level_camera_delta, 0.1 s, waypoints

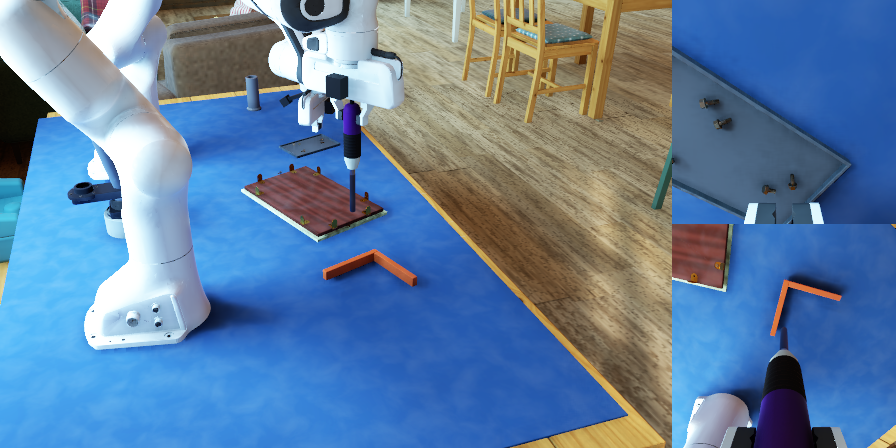R 20 425 1160, -1 100 0, 77 0 -63, 31. L -67 709 1850, 0 100 -1, 33 1 94, 9. Camera 758, -1 49 87, 100 2 0

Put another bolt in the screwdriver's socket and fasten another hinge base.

R500498499499500500469 L500522506501493501501
